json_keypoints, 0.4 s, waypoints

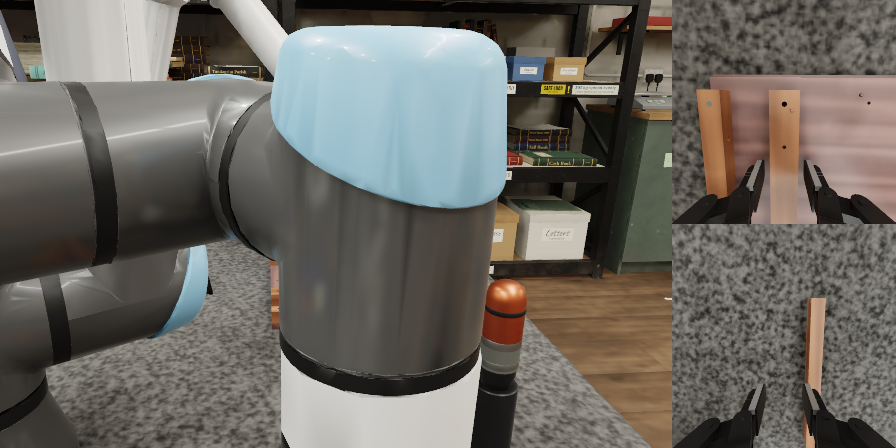R 370 -665 90, -1 0 -100, -90 -43 1, 39. L 454 98 35, 0 -1 -100, 4 -100 1, 42. Camera 337 -841 379, 9 95 -30, 100 -9 1
{"right": {"points": [370.8, -665.3, 210.0, 396.5, -652.5, 89.8, 343.5, -678.0, 90.2]}, "left": {"points": [454.1, 98.3, 154.9, 455.0, 66.9, 35.1, 452.5, 128.4, 34.8]}}

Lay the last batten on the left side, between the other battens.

{"right": {"points": [346.9, -712.2, 168.4, 372.9, -699.6, 48.2, 319.3, -725.4, 48.6]}, "left": {"points": [454.0, 98.5, 155.0, 455.2, 67.0, 35.1, 452.4, 128.5, 34.8]}}
